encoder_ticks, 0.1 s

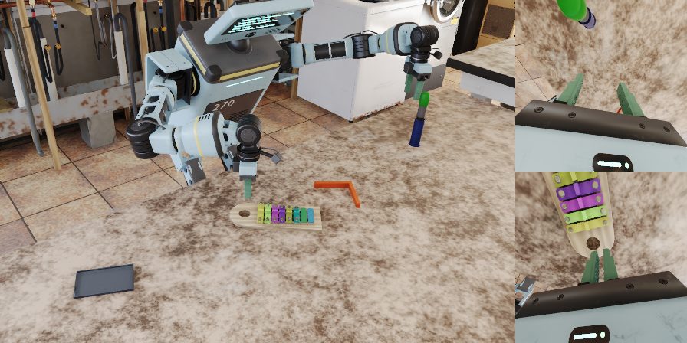R joints 111 46 -71 96 -96 101 -2, 548 -269 111, 0 0 -100, 77 -64 0, 10. L joints 136 57 -80 70 90 -112 77, 561 474 259, 0 -1 -100, 89 -46 0, 62. Torso joints 327. Base. Camera 1479 -1001 915, -66 54 -53, 62 78 3
3315,2576,1239,3145,952,3200,2025,10,3591,2693,1136,2843,3075,771,2922,62,327,0,0,2048

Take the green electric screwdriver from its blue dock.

3323,2576,1242,3145,955,3206,2026,10,3632,2706,1100,2756,3051,768,2798,62,321,0,0,2048
